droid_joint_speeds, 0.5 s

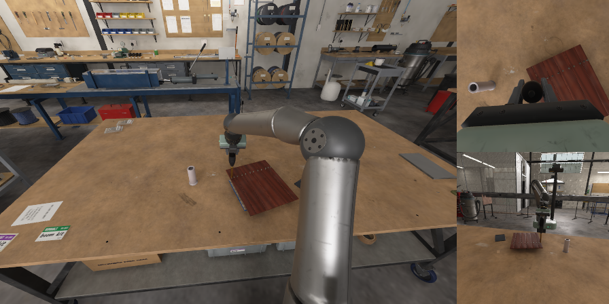R joints 23 33 44 91 -43 45 41, 673 63 967, 44 -3 -90, -8 -100 0, 34. Torso joints 429. Base. Camera 19 142 1456, 80 -7 -60, -9 -100 0

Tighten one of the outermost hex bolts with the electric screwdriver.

[0.00, 0.00, -0.01, 0.01, -0.01, -0.01, 0.01, 0.99, 0.000, 0.000, 0.000, 0.000]
